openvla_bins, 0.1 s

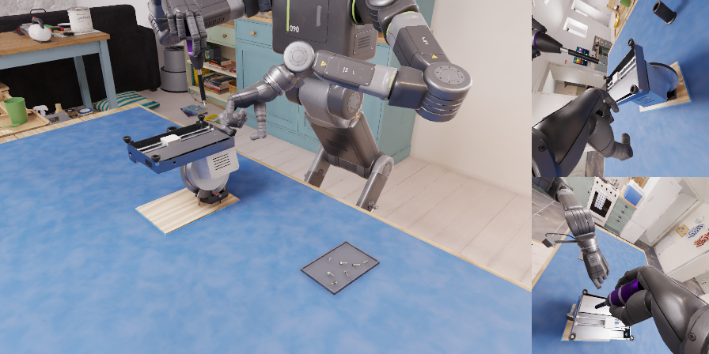R -163 -296 997, 9 89 44, 42 36 -83, 28, tips 17 27 124, 24 70 125, 7 70 125, -10 43 56, -22 42 51. L -62 -90 995, -22 97 5, 94 23 -26, 28, tips 16 -15 110, 17 -73 108, 7 -43 74, -10 -40 66, -21 -40 59. Base. Camera 621, 0 -87 -49

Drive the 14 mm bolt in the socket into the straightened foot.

132 128 126 125 128 128 36 128 128 128 128 128 128 128 128 128 128 128 128 128 128 128 134 142 117 141 110 115 39 128 126 129 129 132 129 128 128 128 128 128 128 128 128 128 128 128 128
